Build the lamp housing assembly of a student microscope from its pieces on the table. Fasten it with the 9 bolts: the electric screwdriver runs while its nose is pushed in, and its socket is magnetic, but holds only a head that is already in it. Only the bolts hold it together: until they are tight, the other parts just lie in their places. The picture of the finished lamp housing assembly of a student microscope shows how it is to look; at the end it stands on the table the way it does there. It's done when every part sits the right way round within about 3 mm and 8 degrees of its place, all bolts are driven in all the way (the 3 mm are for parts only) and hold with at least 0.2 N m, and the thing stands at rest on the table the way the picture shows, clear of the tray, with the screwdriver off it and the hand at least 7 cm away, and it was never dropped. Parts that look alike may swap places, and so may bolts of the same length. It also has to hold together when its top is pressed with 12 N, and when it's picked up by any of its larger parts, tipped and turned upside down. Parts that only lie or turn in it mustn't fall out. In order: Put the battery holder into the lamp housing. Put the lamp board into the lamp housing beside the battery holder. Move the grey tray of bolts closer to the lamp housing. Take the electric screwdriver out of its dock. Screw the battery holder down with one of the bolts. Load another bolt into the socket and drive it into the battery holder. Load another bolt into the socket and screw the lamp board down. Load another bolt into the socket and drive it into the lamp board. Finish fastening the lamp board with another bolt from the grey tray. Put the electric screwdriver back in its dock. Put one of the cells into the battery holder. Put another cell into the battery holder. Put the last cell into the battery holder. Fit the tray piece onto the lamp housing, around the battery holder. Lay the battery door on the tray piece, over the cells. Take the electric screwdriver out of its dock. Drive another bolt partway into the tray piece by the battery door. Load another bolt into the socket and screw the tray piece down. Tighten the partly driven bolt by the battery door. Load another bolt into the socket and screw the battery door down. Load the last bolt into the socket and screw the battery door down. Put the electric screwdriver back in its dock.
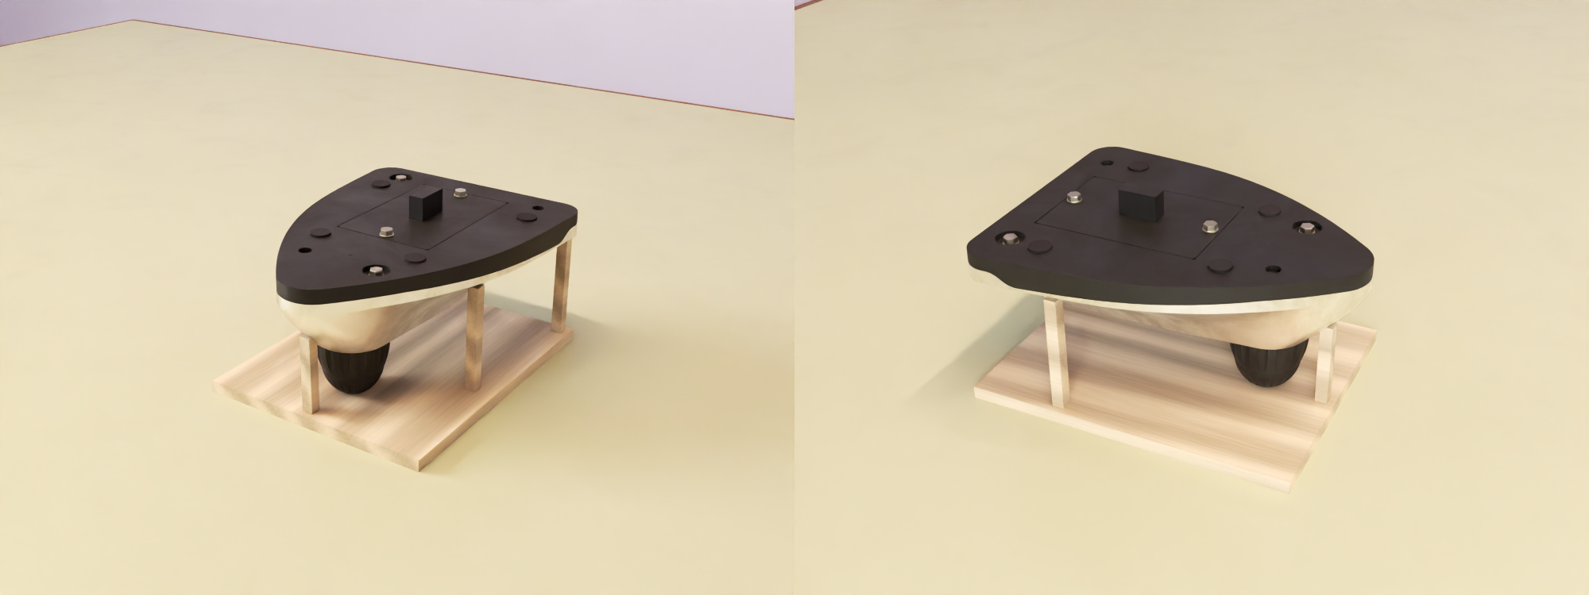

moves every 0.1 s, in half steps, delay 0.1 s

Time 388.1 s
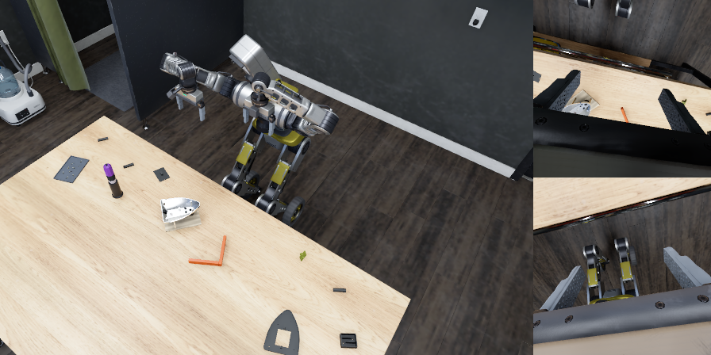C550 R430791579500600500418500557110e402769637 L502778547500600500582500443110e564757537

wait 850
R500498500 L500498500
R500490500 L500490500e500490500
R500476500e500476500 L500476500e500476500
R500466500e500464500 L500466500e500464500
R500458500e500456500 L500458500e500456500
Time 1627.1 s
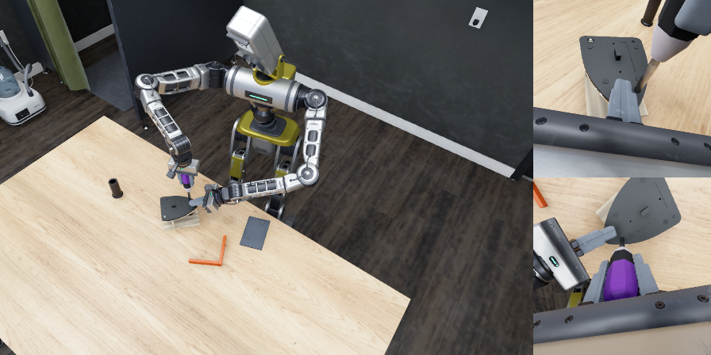C550 R432817504501600500402501518032e393746563 L434841497413549508509501600000e551795501

L500502498
L500504498
R500506500 L500506498
R500504500 L500508498
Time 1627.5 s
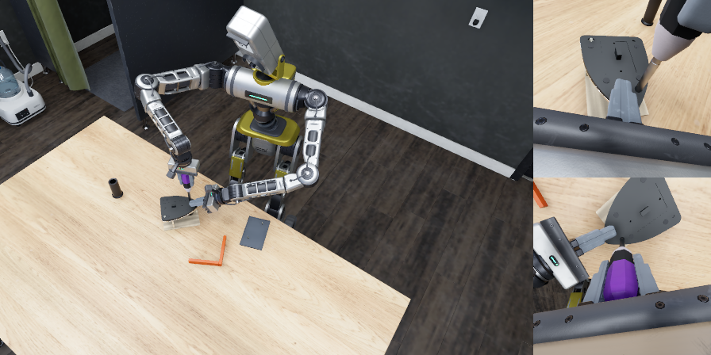C550 R432817504501600500402501518032e393746563 L434842497413549508509501600000e551795501

R500504500 L500510498
R500502500 L500510498
R500500500 L500510500
R500500500 L500510500
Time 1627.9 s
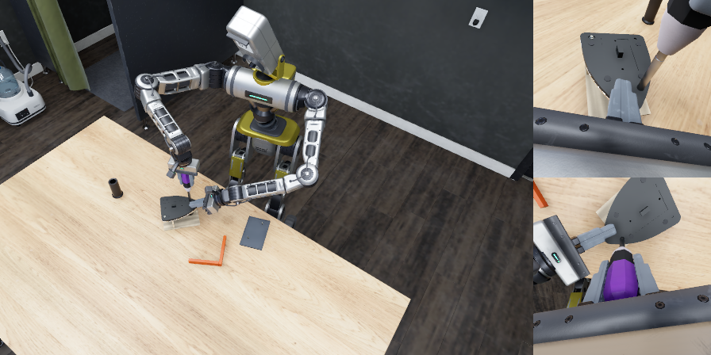C550 R432817504501600500402501518032e393745563 L434843497413549508509501600000e550796502

R500498500
R500494500
R500488500
R500480500
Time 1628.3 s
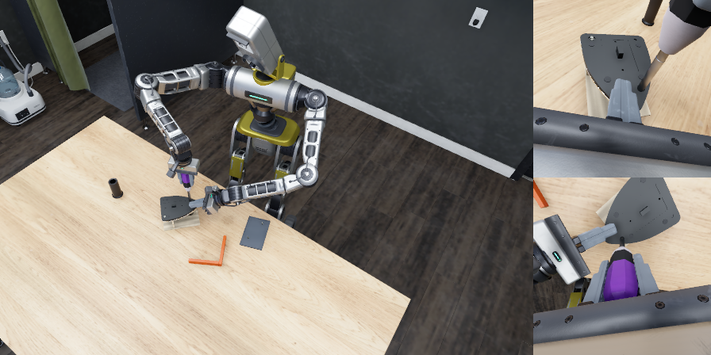C550 R432816504501600499402501518032e393745563 L434843497413548508509501600000e550797502

R498474498
R496472496
R490464490 L502508500
R481456481 L504506500
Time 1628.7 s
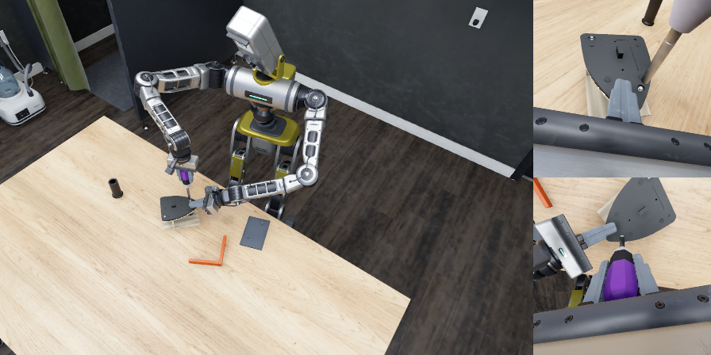C550 R432811504501600500402501518032e393743564 L434843497413548508509501600000e550797502

R467454467e508480496 L506500500
R450458454 L508490500e506484490
R440474444 L506478498
R435494441 L504470498
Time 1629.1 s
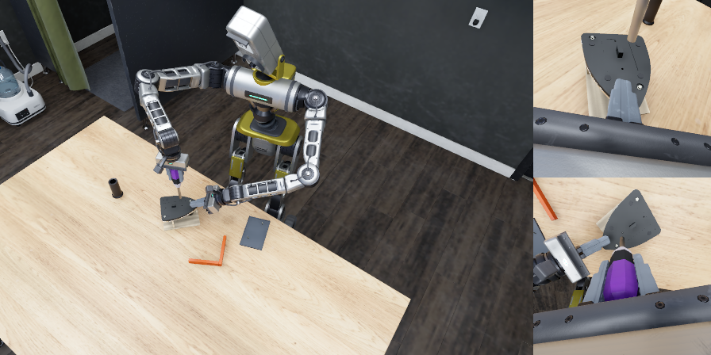C550 R424802497501600500402501518032e394740563 L435842497413549508509500600000e551795501

R442516444 L490472492
R452532454 L469478487
R465538469498500502500 L443488482
R479534483 L423498475
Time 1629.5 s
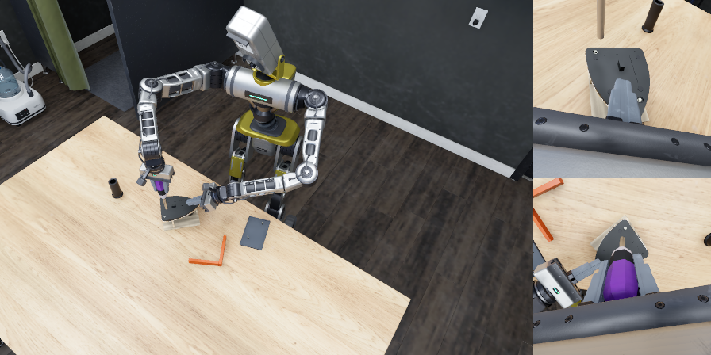C550 R411806484501600500402501518032e399744556 L431836494413549508509501600000e549792499

R490528492 L419504475
R498520498e502504496 L427508479500500500500
R502512500 L447512484
R502506502 L468516491
